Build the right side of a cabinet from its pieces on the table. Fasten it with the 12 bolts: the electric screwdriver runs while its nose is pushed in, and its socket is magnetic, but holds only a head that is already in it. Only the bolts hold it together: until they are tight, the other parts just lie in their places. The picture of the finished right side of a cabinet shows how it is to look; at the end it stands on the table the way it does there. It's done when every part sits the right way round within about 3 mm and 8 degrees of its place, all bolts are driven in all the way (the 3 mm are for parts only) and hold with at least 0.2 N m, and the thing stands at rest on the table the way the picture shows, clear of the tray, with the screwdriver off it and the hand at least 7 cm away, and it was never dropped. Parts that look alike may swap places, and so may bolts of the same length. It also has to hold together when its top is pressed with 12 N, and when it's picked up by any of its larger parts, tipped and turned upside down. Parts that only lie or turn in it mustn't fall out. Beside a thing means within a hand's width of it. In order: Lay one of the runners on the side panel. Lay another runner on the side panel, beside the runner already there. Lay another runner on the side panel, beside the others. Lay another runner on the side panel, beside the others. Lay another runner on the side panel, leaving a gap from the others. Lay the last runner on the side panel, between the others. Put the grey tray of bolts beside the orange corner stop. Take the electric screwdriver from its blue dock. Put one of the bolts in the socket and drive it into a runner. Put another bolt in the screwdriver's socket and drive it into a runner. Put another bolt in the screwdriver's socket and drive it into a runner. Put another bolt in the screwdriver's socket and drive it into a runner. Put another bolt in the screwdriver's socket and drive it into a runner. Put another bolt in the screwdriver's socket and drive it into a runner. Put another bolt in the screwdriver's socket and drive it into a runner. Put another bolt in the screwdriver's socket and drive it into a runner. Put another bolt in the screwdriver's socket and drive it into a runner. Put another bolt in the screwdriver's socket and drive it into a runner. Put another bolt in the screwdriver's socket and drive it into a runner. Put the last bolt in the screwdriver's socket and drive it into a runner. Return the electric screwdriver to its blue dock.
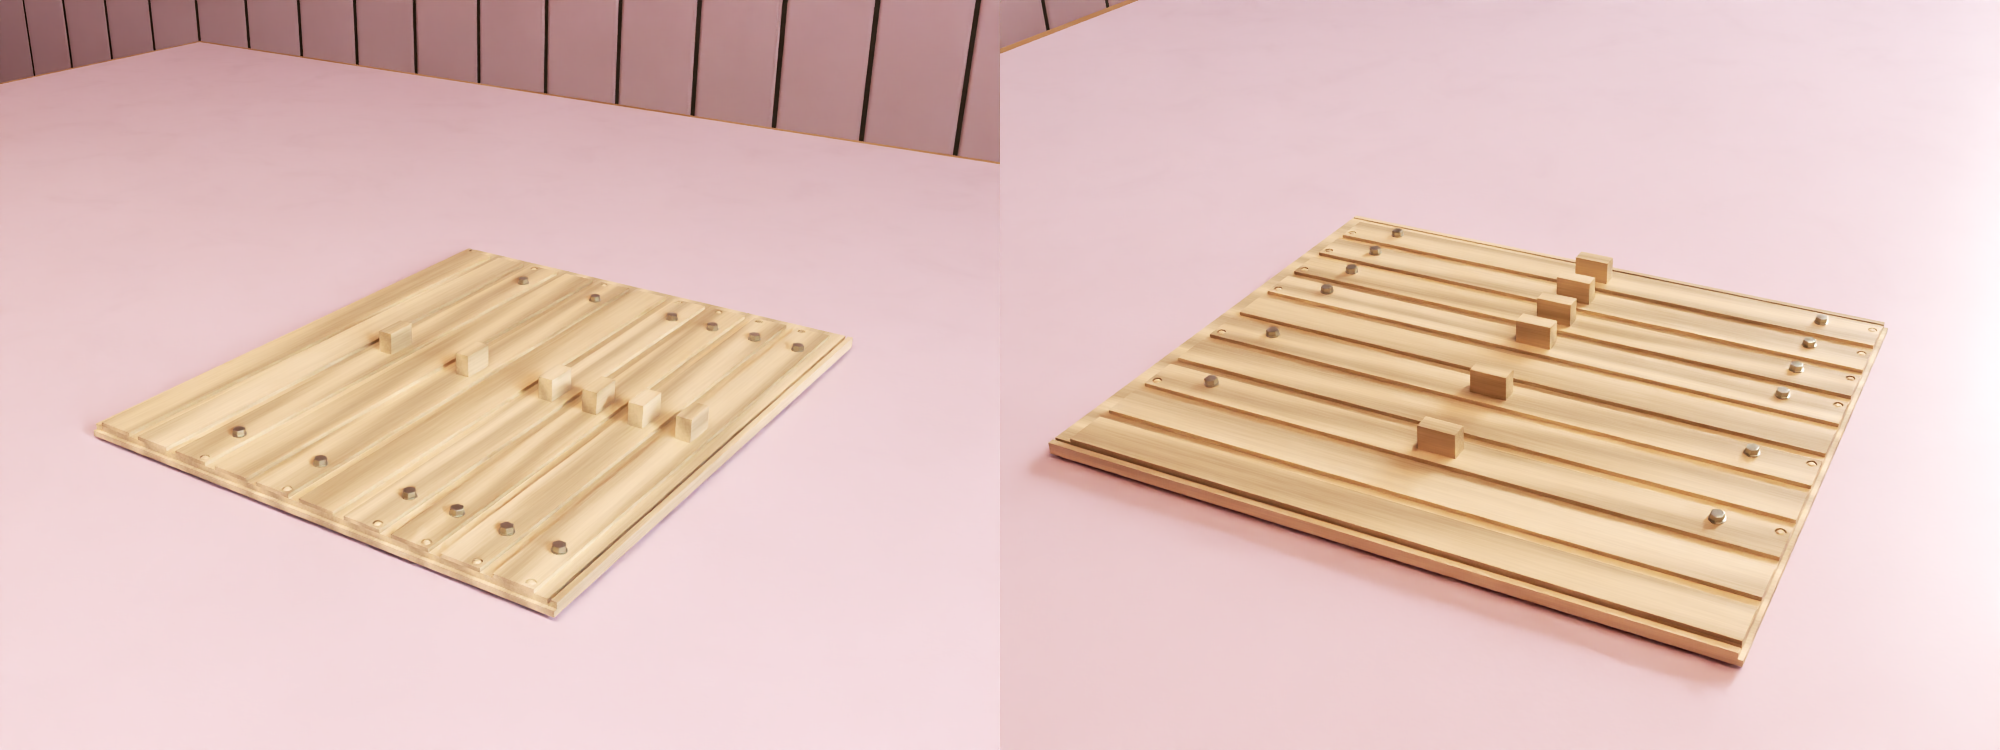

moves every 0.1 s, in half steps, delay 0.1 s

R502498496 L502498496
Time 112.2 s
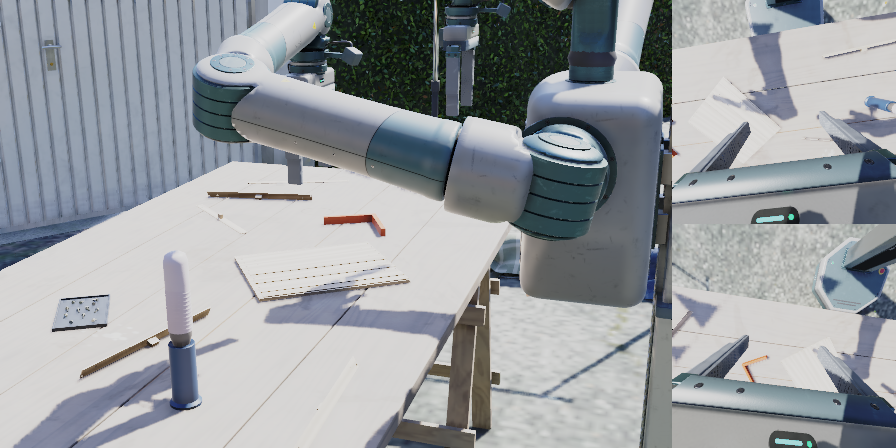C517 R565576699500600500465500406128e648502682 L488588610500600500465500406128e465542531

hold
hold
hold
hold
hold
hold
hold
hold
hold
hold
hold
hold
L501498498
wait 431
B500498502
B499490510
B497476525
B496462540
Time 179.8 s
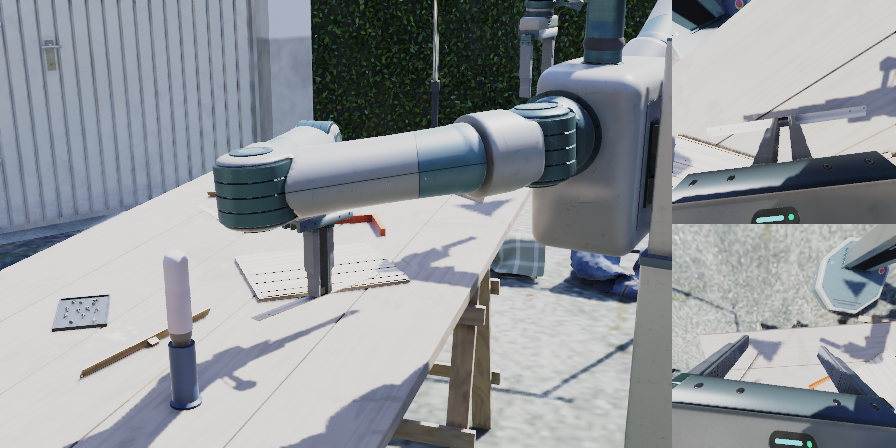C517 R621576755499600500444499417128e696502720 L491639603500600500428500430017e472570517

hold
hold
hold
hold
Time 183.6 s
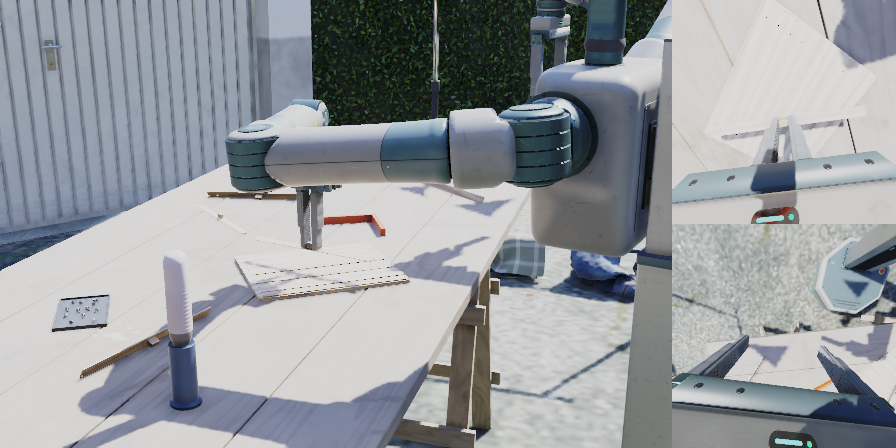C517 R625576756500600500442500418128e702502718 L485640671501600499587499451017e469575589

L485506620504400502500
L487510603503412504500
L490518582503430504500
L495522551503454504500
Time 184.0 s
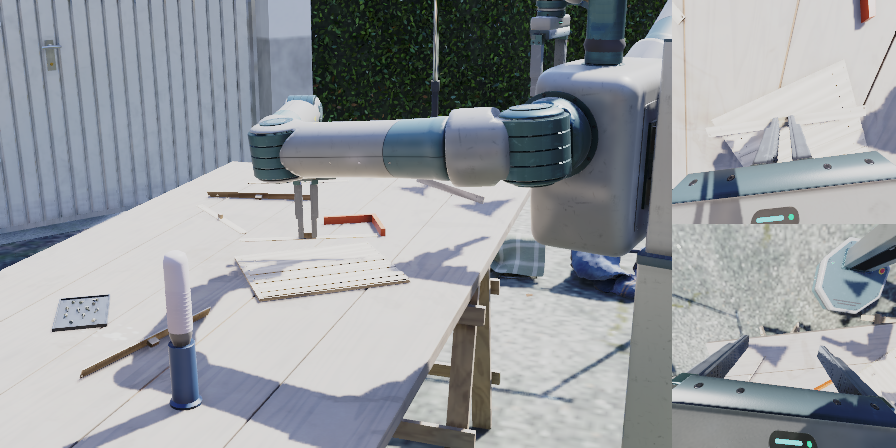C517 R625576756500600500442500418128e702502718 L483642692502600499600498508017e477576607

L496526525
L496522507502490501500
L498518499
L499512497
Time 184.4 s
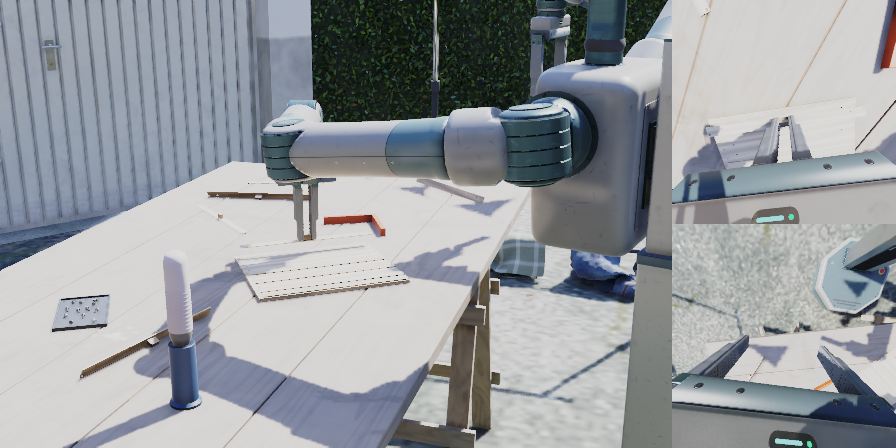C517 R625576756500600500442500418128e702502718 L482646699500600500596500528017e480578614

hold
L500502496
hold
hold
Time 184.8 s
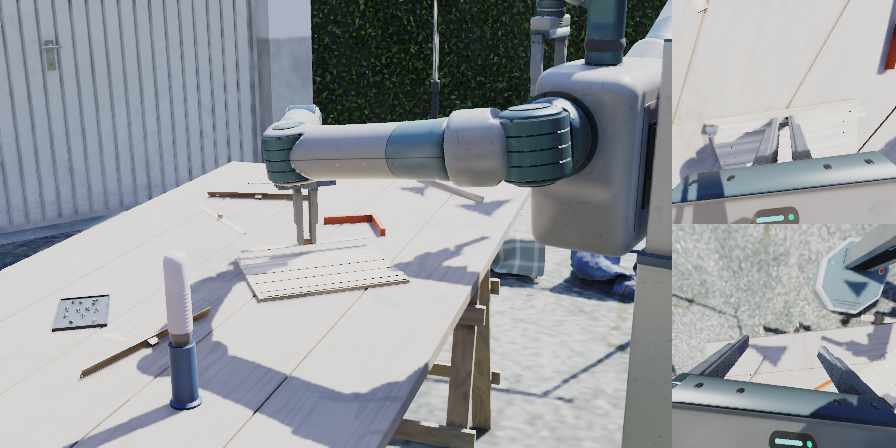C517 R625576756500600500442500418128e702502718 L482648699501600500596499528017e480579614

L499498497
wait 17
L501500498
L500502496
L500506496
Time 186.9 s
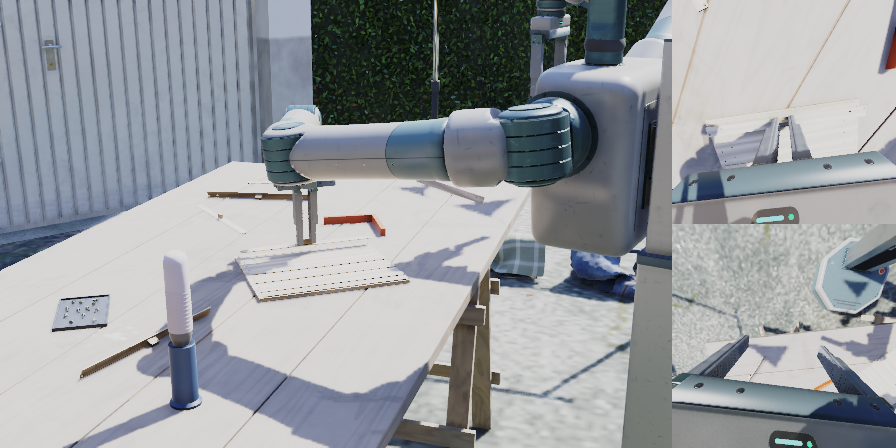C517 R625576756500600500442500418128e702502718 L482648699501600500596499528017e480579613

L500510496
L499512497
L501512498
L501512498
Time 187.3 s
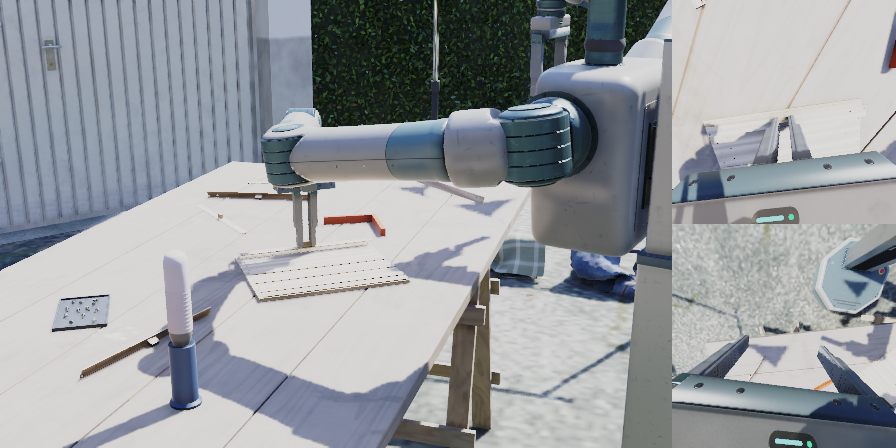C517 R625576756500600500442500418128e702502718 L482650698501600500596499528017e480580613

L501510498
L499508497
hold
L501502498
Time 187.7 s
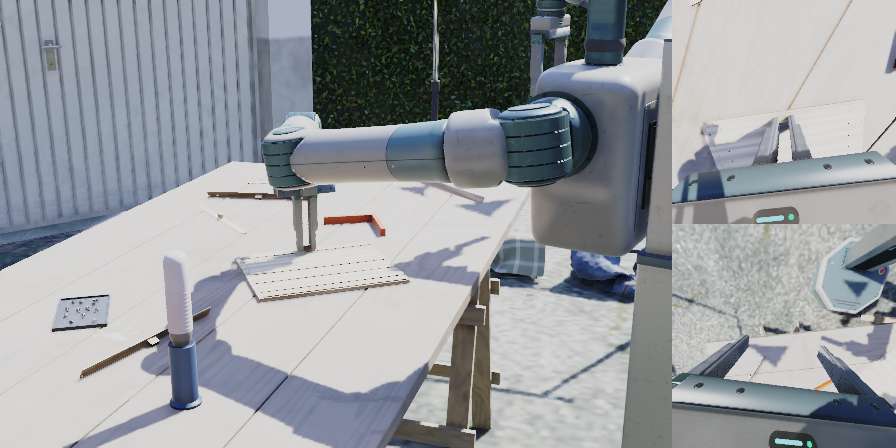C517 R625576756500600500442500418128e702502718 L482652699501600500596499528017e481581613

hold
hold
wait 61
L501500498500500500515
hold
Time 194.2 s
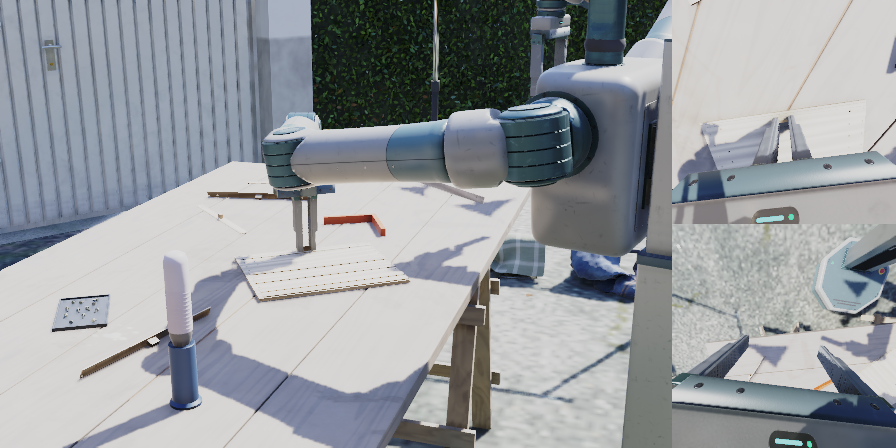C517 R625576756500600500442500418128e702502718 L482652699500600500596500528017e481581614

hold
hold
L502494496
L500484496
L499470493
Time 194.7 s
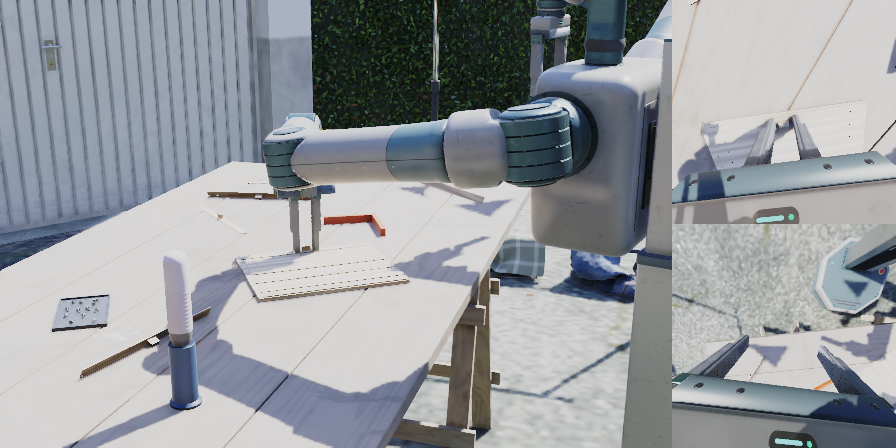C517 R625576756500600500442500418128e702502718 L482652699500600500596500528032e481581614

L497450487
L498438472
L496430449
L494430423
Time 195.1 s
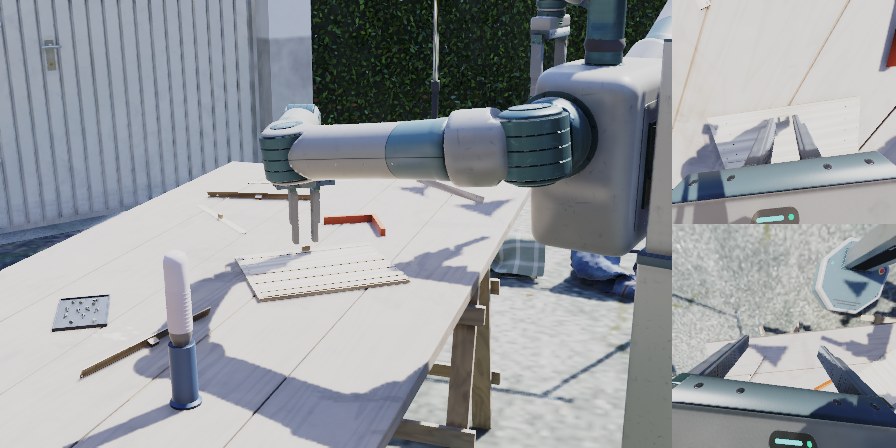C517 R625576756500600500442500418128e702502718 L481645697500600500596500528032e479578612

L491428402
L488428389
L489428383
L489428383
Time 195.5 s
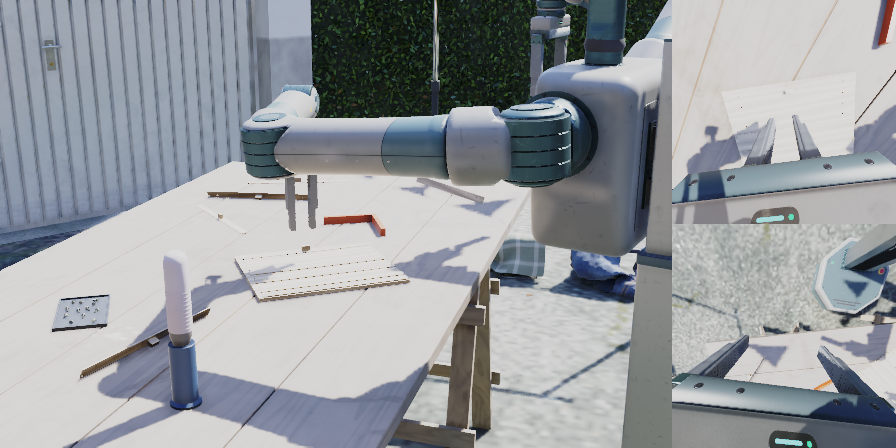C517 R625576756500600500442500418128e702502718 L480634683500600501596500528032e472572598

L492430382e468460397
L493432383
L491432384
L488434385
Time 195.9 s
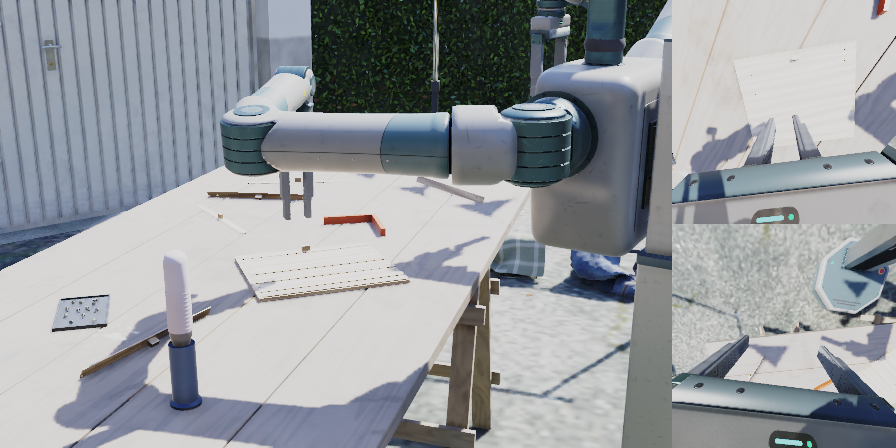C517 R625576756500600500442500418128e702502718 L479622664500600501596500528032e466565580

L486432384
L487430382e494456394
L488428385e501440391
L488428385
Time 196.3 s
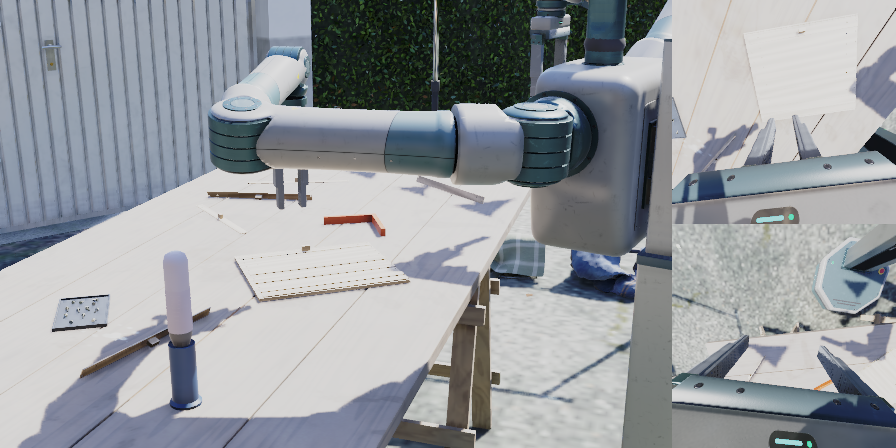C517 R625576756500600500442500418128e702502718 L477611644500600501596500528032e464560562

L488430385
L487432386e518460397
L486434393e524454398
L490444403
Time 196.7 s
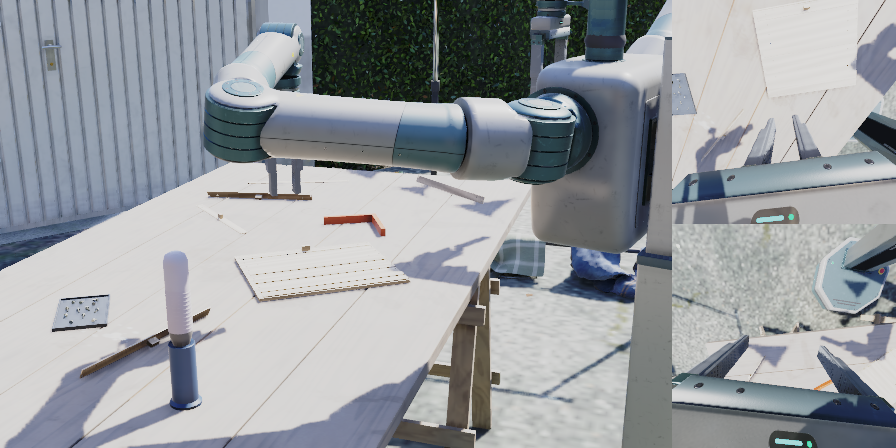C517 R625576756500600500442500419128e702502719 L475599625500600501596500528032e466551543

L494454423
L497472447
L498486472
hold
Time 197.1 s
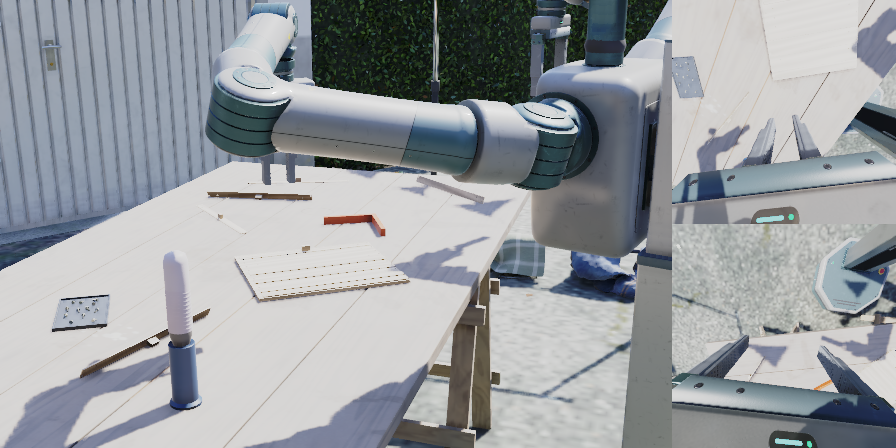C517 R625575756500600500442500418128e701503718 L473591612500600501596500528032e470546530

hold
hold
hold
hold
hold
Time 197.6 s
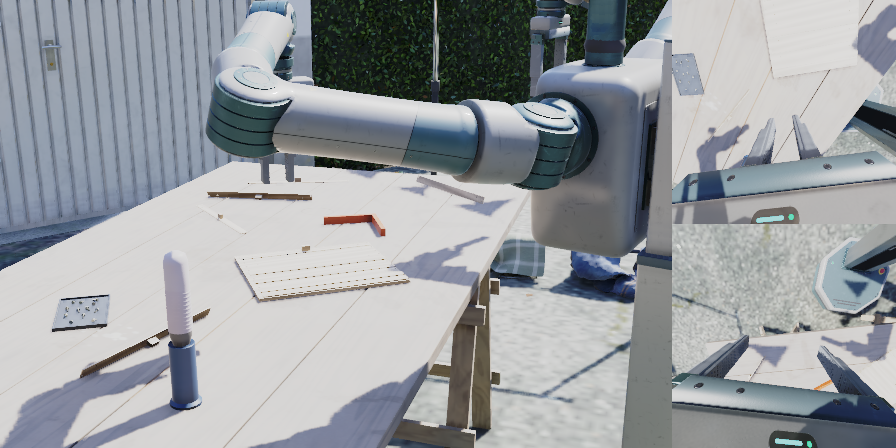C517 R625576756500600500442500418128e701503718 L473591610500600500596500528032e470546529

hold
R503498504
R504500509501500503500
R508502520499498506500
R511504528500496509500
R516508539501496512500
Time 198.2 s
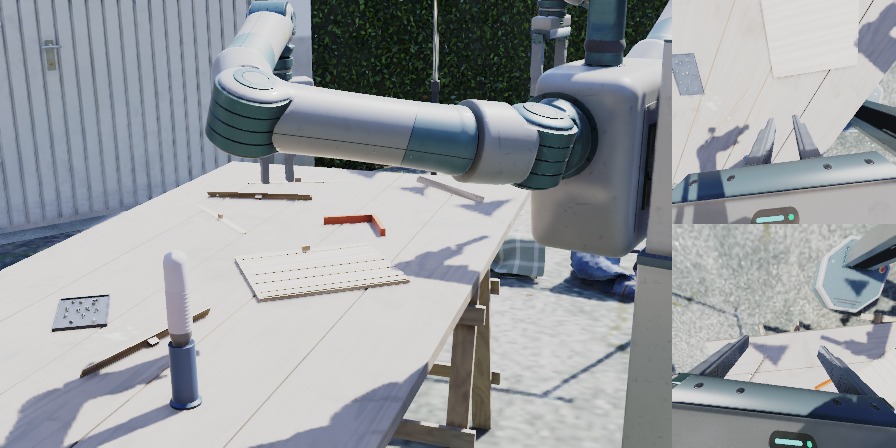C517 R626576758498600500443498418128e702504719 L473591610500600500596500528032e470546529

R518512549500496513500
R521518557502494514500e529560528
R520524563501492516500
R522532569501490516500e526582537
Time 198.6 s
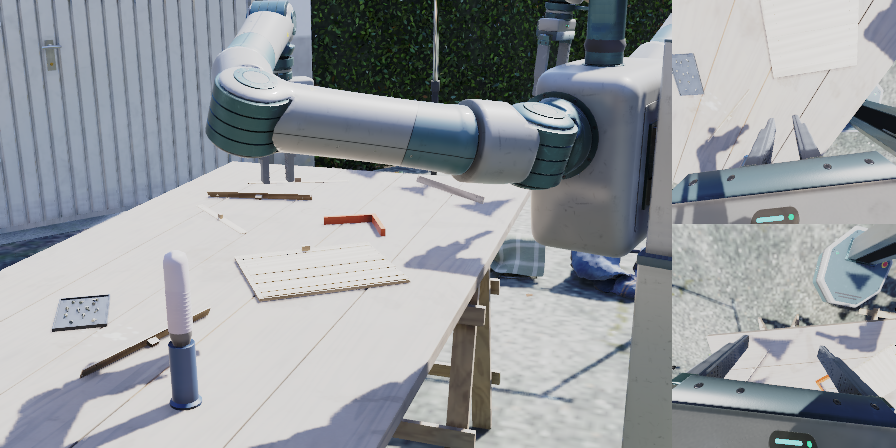C517 R628578767490599499445494416128e707512721 L473591610500600500596500528032e470546529

R521540575500490518500e521592539
R517548578501488516500e514600543
R511558581501486516500e506604547
R505566580501484516500e495608551
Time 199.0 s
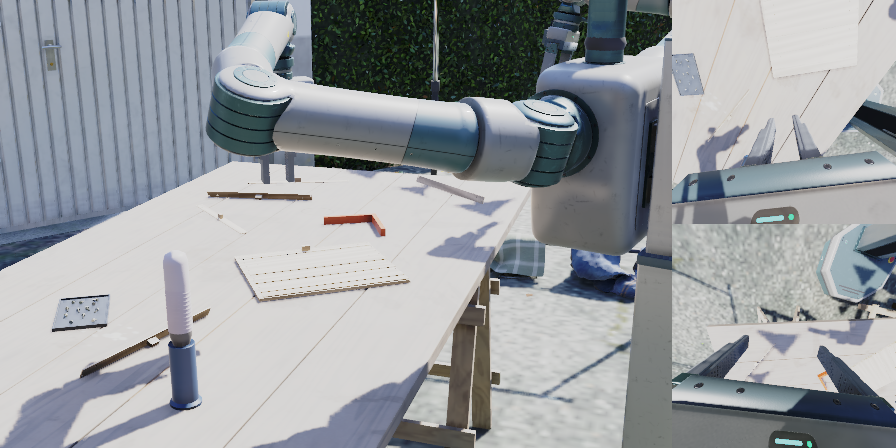C517 R631585780479598498452488413128e711527727 L473591610500600500596500528032e470546529

R496576581502480514500e484610555
R485582580503478513500e472612557
R472586575504474511500e456608561
R457588573504472509500
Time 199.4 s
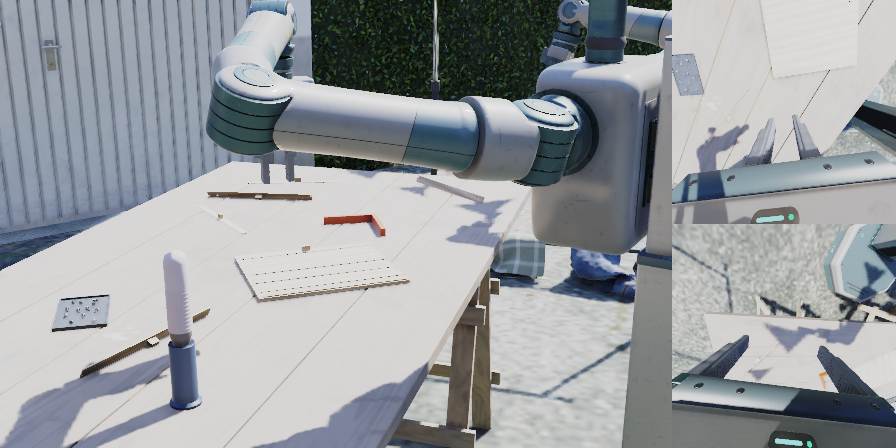C517 R630598794471595494464484408128e710545736 L473590611500600500596500528032e470546529

R447588567504470506500
R435584564505468503500
R425578557506464501500e404580562
R416570552509462500500e395564559
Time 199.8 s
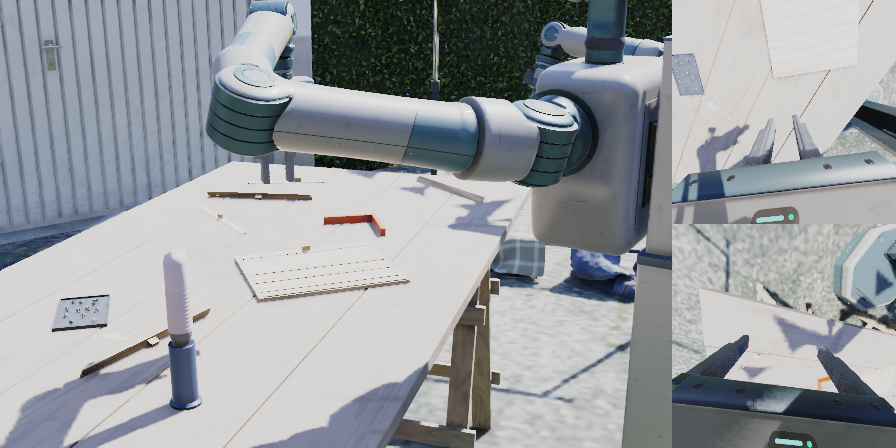C517 R621613805468594490482484403128e699561746 L473591610500600500596500528032e470546529

R410558547511462496500e388544554 Le500502500
R409546544512462495500e383532551
R408532541512460490500e376518548
R406514541512458488500
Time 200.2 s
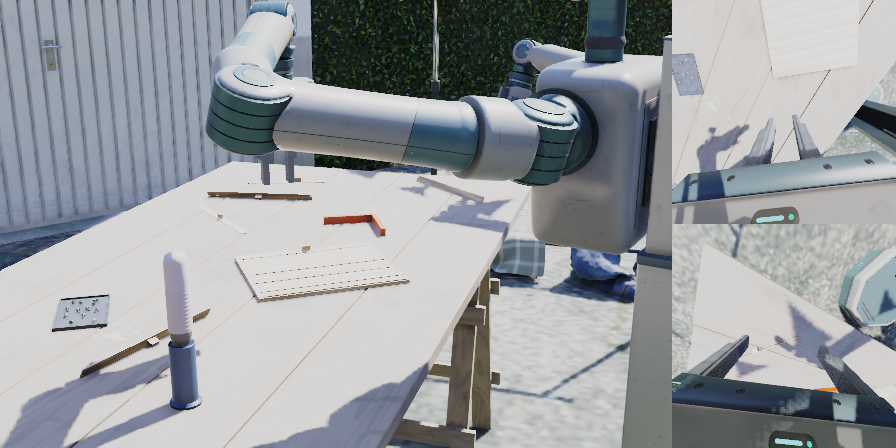C517 R607624813472595487503488401128e682571755 L473591610500600500596500528032e470546529

R418506535513462487500e380490534
R429494532514464485500
R437484529514466485500e395472519
R445474526514468485500
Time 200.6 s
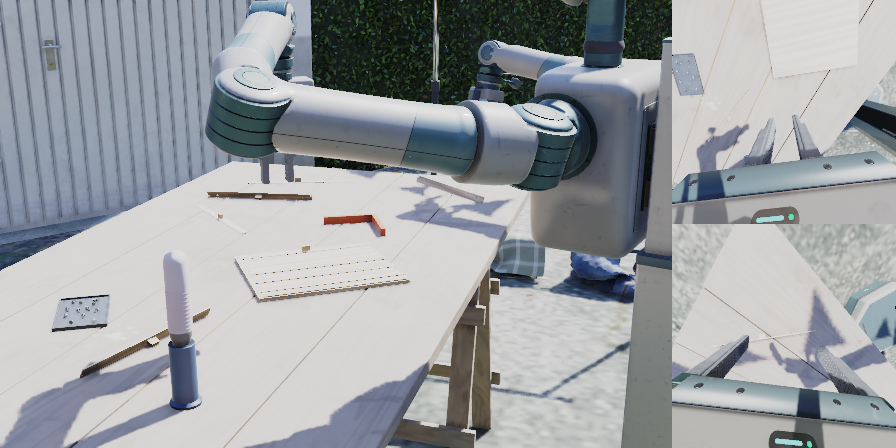C517 R592626820482598488526493404128e661570761 L473591610500600500596500528032e470546529

R450468524514472485500e408464510
R460464522514476485500
R465460521513478487500
R473462518511482487500e435468501
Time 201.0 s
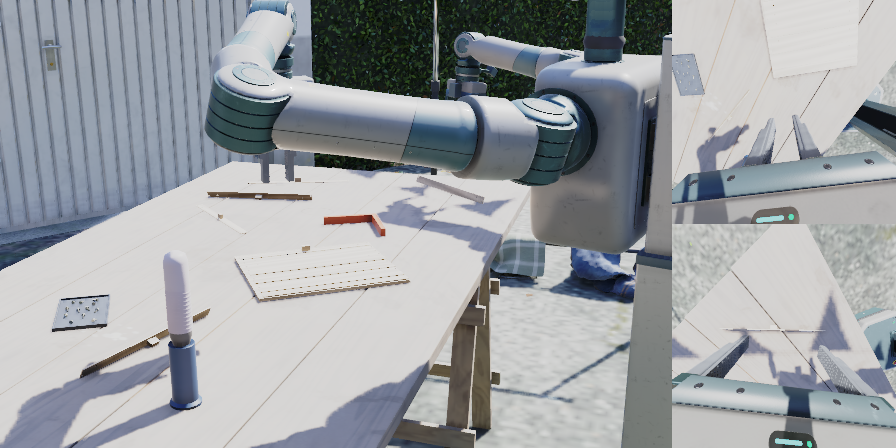C517 R584621824492600494541497409128e645565763 L473590611500600500596500528032e470545529

R478464513510484489500 Le499506502
R484466510507488490500e454470497
R490476506505490494500 Le500514504
R494478504504494496500e474478498
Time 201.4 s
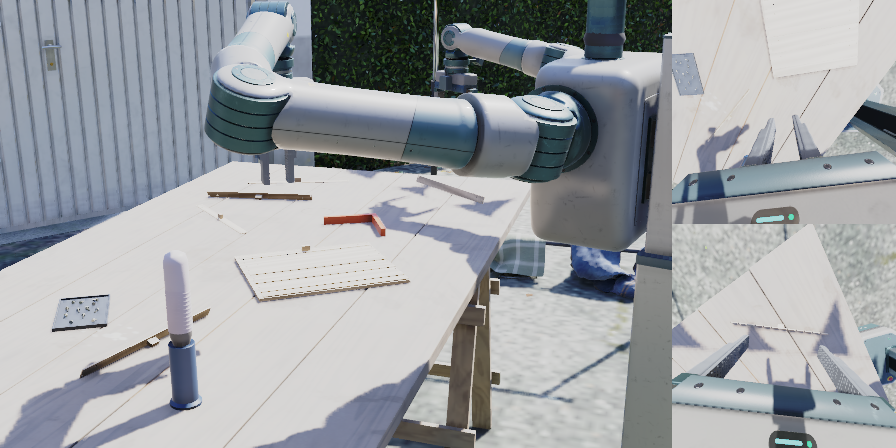C517 R580615827499600498549499413128e637561763 L473591610500600500596500528032e470545528

R497490501
hold
hold
hold
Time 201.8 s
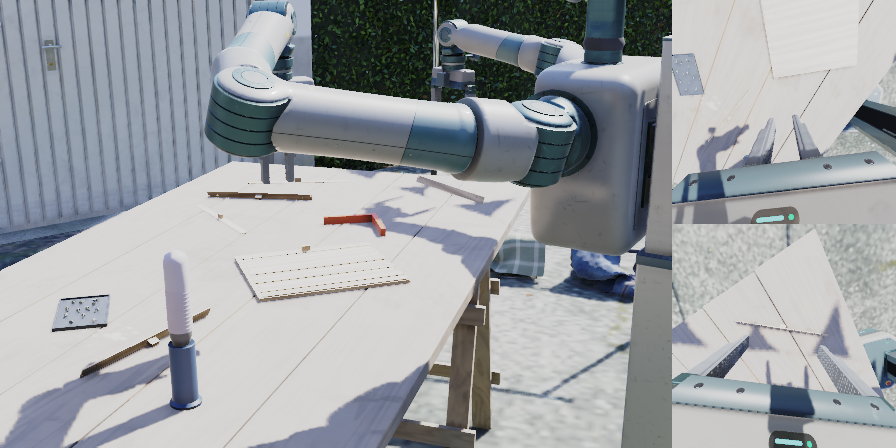C517 R579613827500600500551500414128e634558763 L473591610500600500596500528032e470546529

hold
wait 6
R502502496500500500460 L498502495502498501518
R502516496500500500460 L488510488502496501500
R502536496500500500460 L474522480500490500500
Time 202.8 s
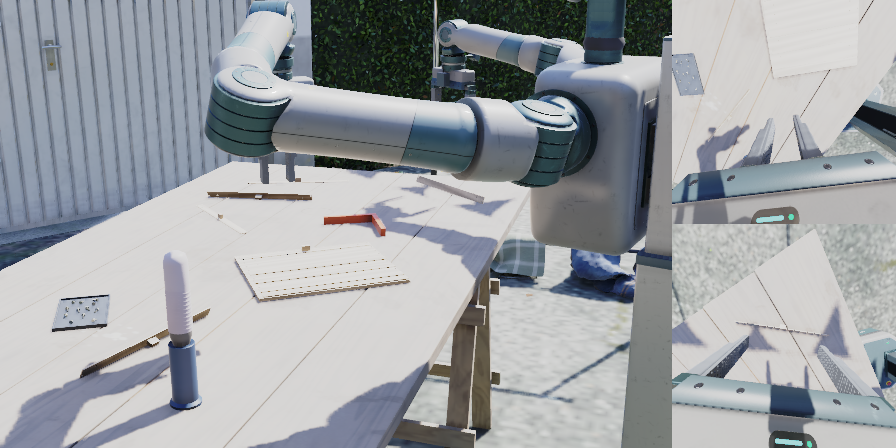C517 R579614827500600500551500414126e634558763 L473591610500600500596500528049e470546529

R500566496500500500460 L453540468500482500500
R500588496500502500463 L436554462500476500500
R500602496 L424566455500470500500
R502598496 L418572453500468500500
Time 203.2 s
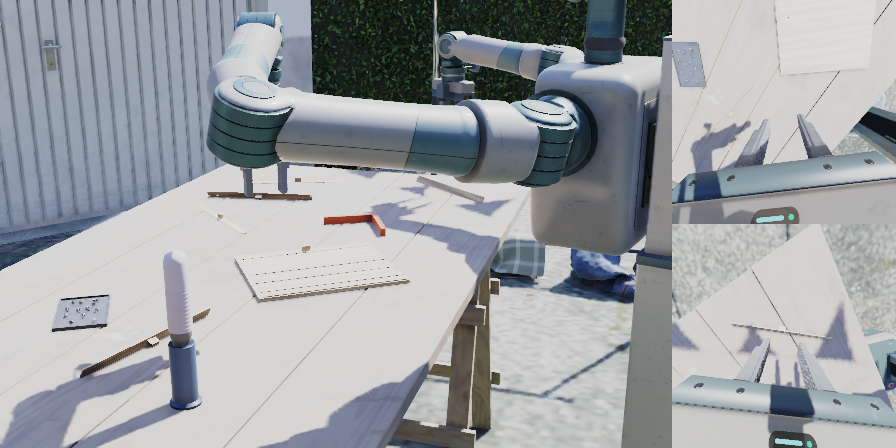C517 R579623827500600499550499414051e635563763 L467596606500600500593500537050e471550524

R504582497 L416574449499466502500e510532462
R504560497 L414576448501468503500
R502536496 L414576448501468503500
R502520496 L413576450502468501500
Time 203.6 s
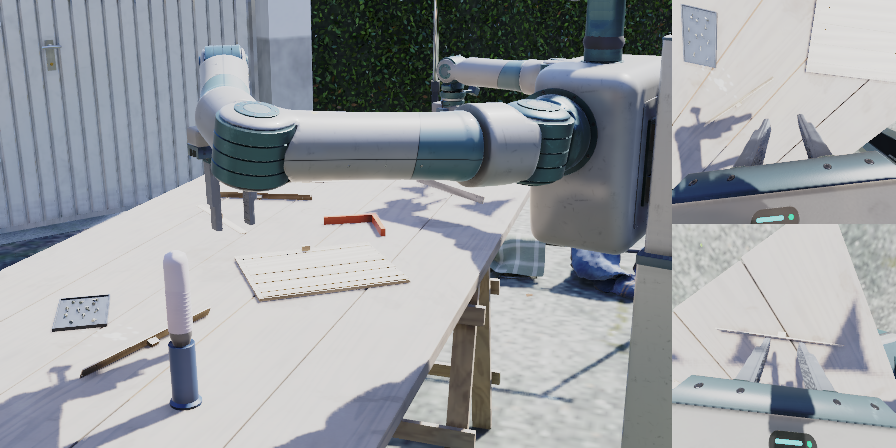C517 R580638827500600499550499413051e636570763 L452609598501600500584499554050e473556517

R501508498 L414574453499466502500
R501504498 L414574453499466502500
R501502498 L414576453499466502500
L417576452501468503500
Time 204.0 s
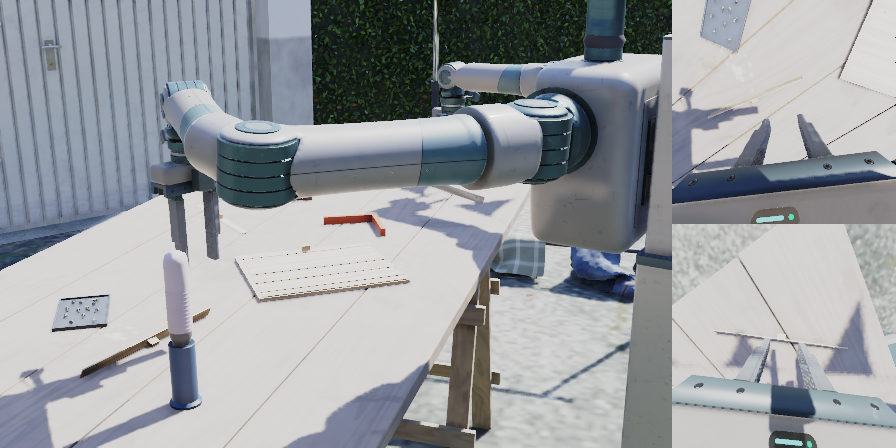C517 R580641827500600500550499413051e636571763 L438622590501600500572499569050e474561514

L421574456501470503500
L431568464501474503500
L448554474501480503500
L466540483501486503500
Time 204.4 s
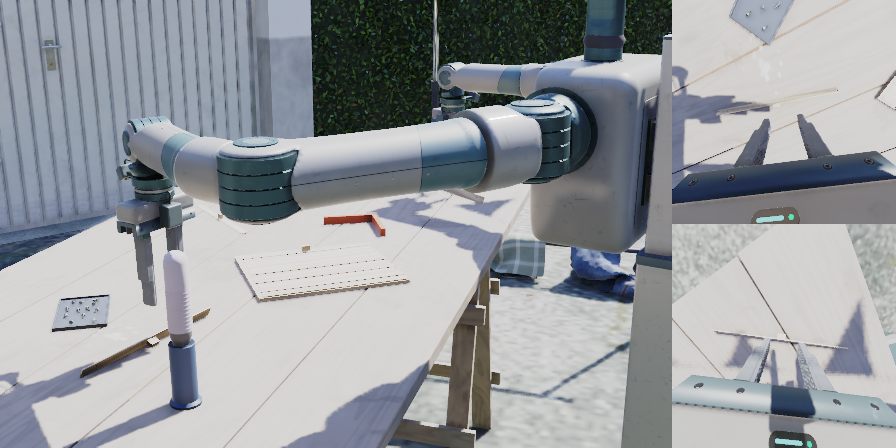C517 R580642827500600500550500413051e636571763 L424635583501600500559499581050e474566514

L484526492
L496516496
L500508500
hold
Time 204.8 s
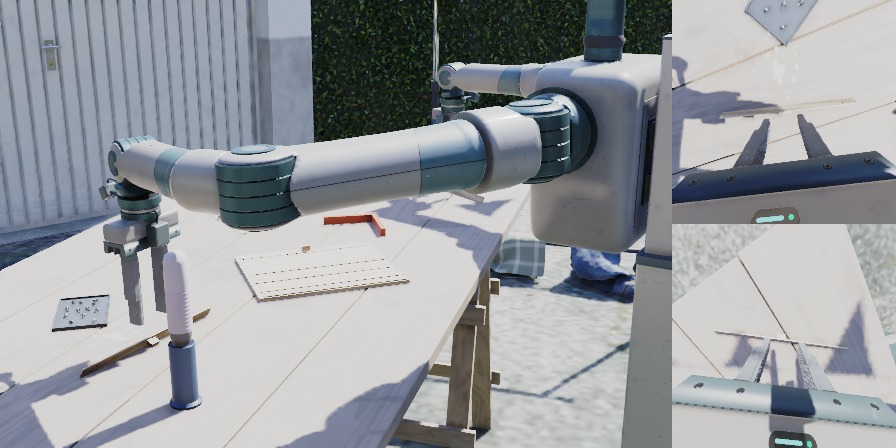C517 R580642827500600500550500413051e636571763 L420641580500600501554499584050e474568514

L500502500
hold
hold
L503498499
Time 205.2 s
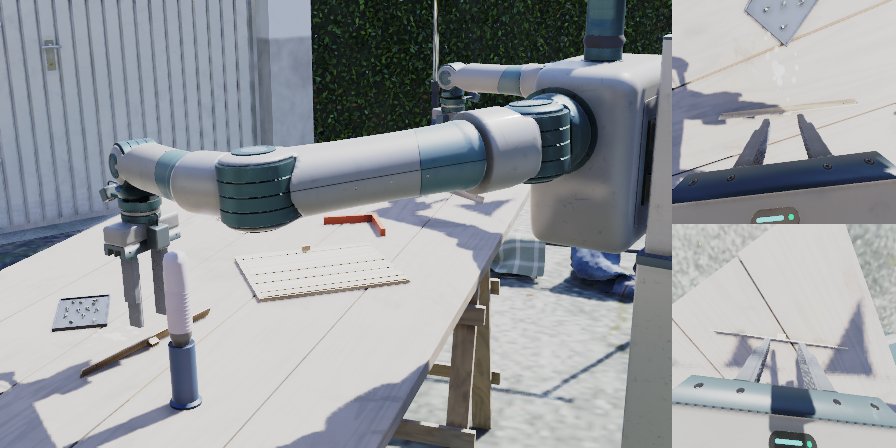C517 R580642827500600500550500413051e636571763 L419642581500600501554499584050e474569514

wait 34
R504500500
R507508504
R514518512501498503500
R520528519501496503500
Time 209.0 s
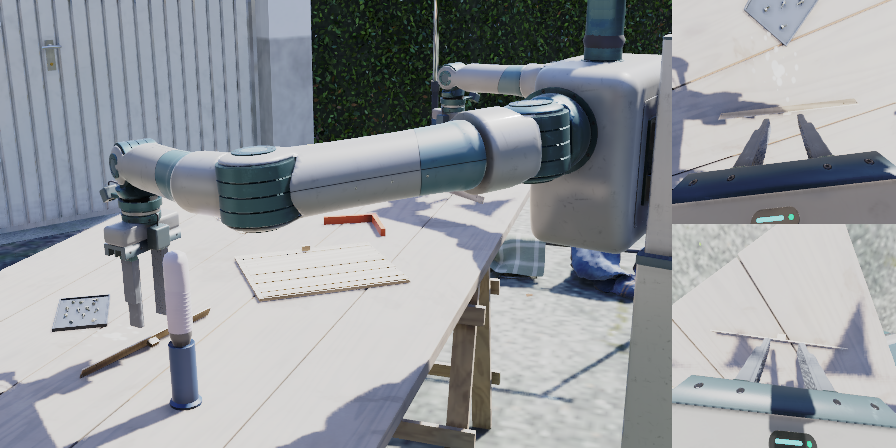C517 R580642827500600500550499413051e636571763 L420642581500600501554499584050e474569514

R523534521
R521538517500496500500
R513536511
R503530504
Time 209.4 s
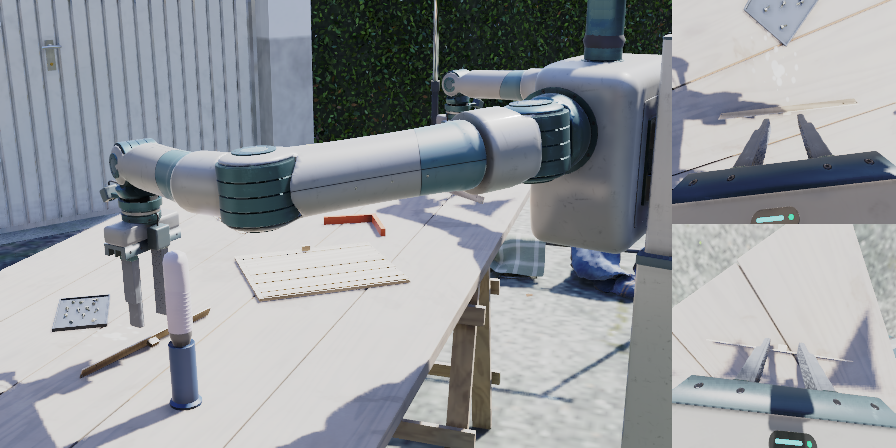C517 R583648831499600500552500414051e635574763 L420642581500600501554499584050e474569514

R493520496
R487510489
R485502486
R481498484
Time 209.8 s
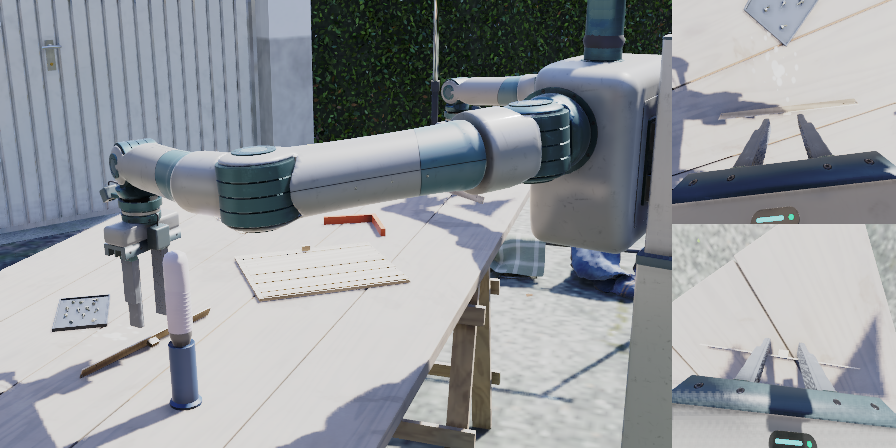C517 R583652831499600499552500415051e633576762 L420642581500600501554500584050e474569514

R481498484
R478498485
R478496485
R480496486
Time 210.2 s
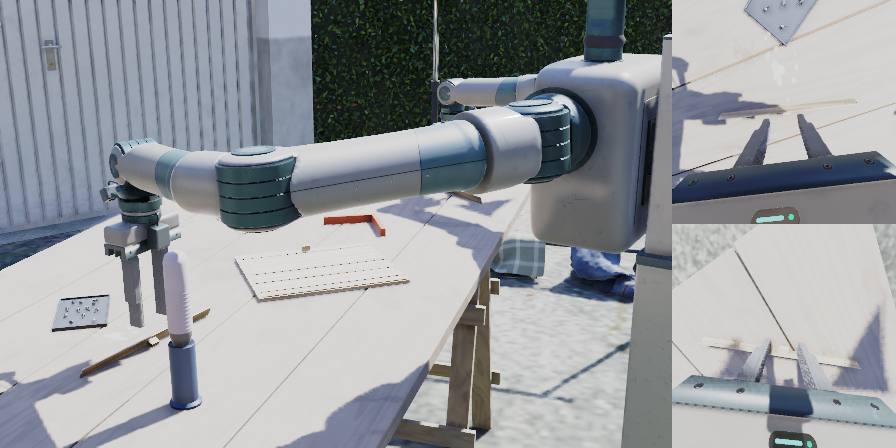C517 R579652828500600500552500415051e633576762 L420642581500600501554499584050e474569514

R482496487
R486498488
R491498491
hold
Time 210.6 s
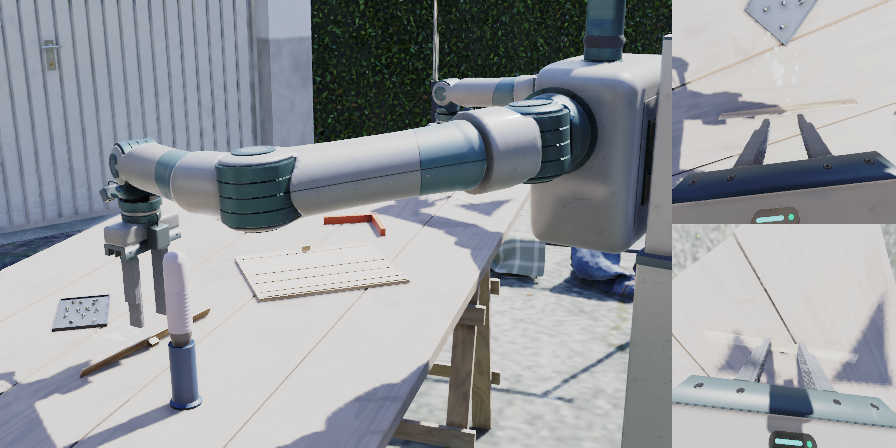C517 R576652827500600500552500415051e632576762 L420642581500600501554499584050e474569514

hold
hold
hold
hold
hold
hold
R501498498
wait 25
R501498498500500500479
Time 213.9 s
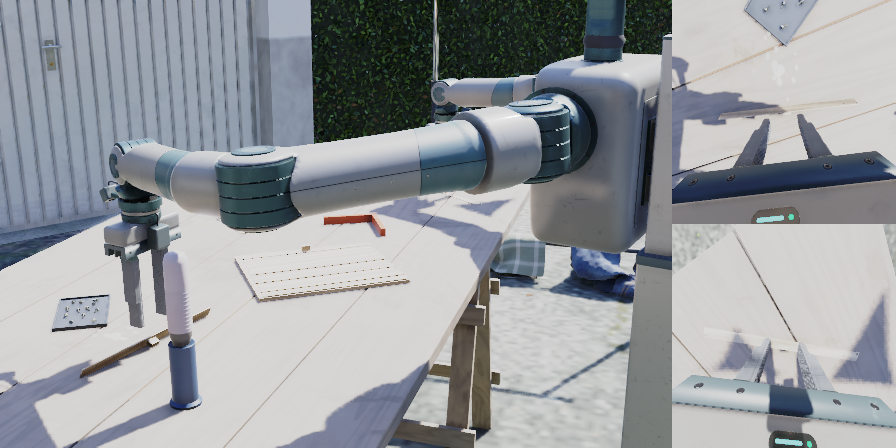C517 R575652826499600500552500415051e632577762 L420642581500600501554499584050e474569514

R501500498
R500502500500502500500
R500504500500504500500
R501506498e489498499
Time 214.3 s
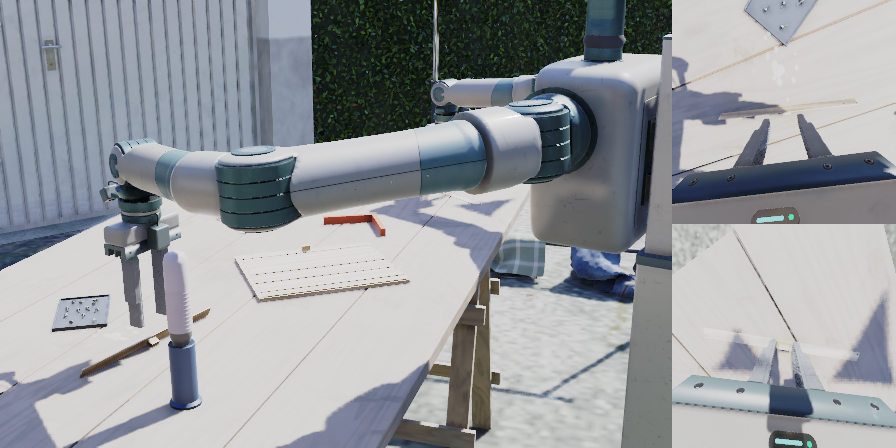C517 R575653826500600499552500414030e631577762 L420642581500600501554499584050e474569514

Le496494509
hold
hold
R503500499500500500470 L501498498500500500500
